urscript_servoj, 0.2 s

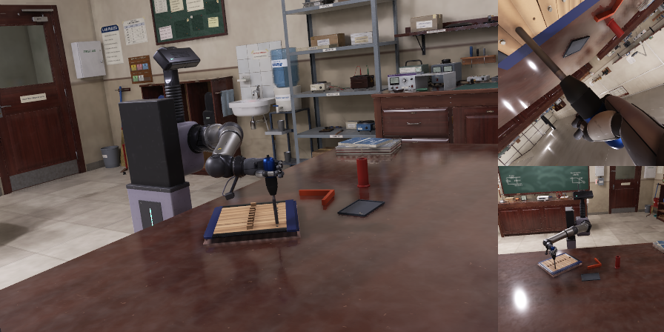R joints 65 121 -35 44 -37 86 -10, -288 -729 184, -26 -96 -9, 97 -26 -1, 0, tips 12 50 97, 17 40 99, 4 30 99, -9 38 95. Torso joints 605. Base. Camera -1496 -1586 526, 76 61 -20, 60 -79 -11
servoj([1.1342, 2.1127, -0.6067, 0.7651, -0.6513, 1.5014, -0.1734])
rq_move(255)
set_thumb([0.012, 0.050, 0.097])
set_index([0.017, 0.040, 0.099])
set_middle([0.004, 0.030, 0.099])
set_ring([-0.009, 0.038, 0.095])
set_torso([0.605])
set_base([0.000, 0.000, 0.0000])

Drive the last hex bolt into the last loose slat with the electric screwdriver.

servoj([1.0951, 2.1060, -0.5989, 0.7837, -0.6315, 1.5150, -0.1603])
set_thumb([0.021, 0.061, 0.092])
set_index([0.017, 0.037, 0.099])
set_middle([0.004, 0.028, 0.098])
set_base([0.000, 0.000, -0.0003])
